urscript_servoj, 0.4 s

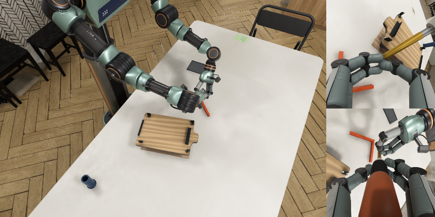R joints 45 1 46 42 -95 -66, 626 -96 256, -6 66 -75, 41 70 58, 18, tips 0 -22 145, 12 15 146, -12 12 146. L joints 36 -9 40 42 -70 51, 610 -22 162, 11 -73 -67, -55 -61 57, 0, tips 0 5 129, 12 -4 130, -12 -4 130. Torso joints 869. Base. Camera 829 -682 1088, -32 45 -83, 85 52 -5
servoj([0.7910, 0.0212, 0.8115, 0.7357, -1.6573, -1.1452]) # right
rq_move(218) # right
set_thumb([0.000, -0.022, 0.145]) # right
set_index([0.012, 0.015, 0.146]) # right
set_middle([-0.012, 0.012, 0.146]) # right
servoj([0.6341, -0.1524, 0.7043, 0.7410, -1.2183, 0.8899]) # left
rq_move(255) # left
set_thumb([0.000, 0.005, 0.129]) # left
set_index([0.012, -0.004, 0.130]) # left
set_middle([-0.012, -0.004, 0.130]) # left
set_torso([0.869])
set_base([0.000, 0.000, 0.0000])

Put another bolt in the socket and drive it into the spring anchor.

servoj([0.7911, 0.0231, 0.8128, 0.7381, -1.6578, -1.1474]) # right
rq_move(248) # right
set_thumb([0.000, 0.009, 0.130]) # right
set_index([0.012, -0.010, 0.133]) # right
set_middle([-0.012, -0.013, 0.132]) # right
servoj([0.6330, -0.1528, 0.7048, 0.7386, -1.2183, 0.8905]) # left
set_thumb([0.000, 0.003, 0.128]) # left
set_index([0.012, 0.000, 0.129]) # left
set_middle([-0.012, -0.002, 0.129]) # left
set_base([0.000, 0.000, -0.0001])
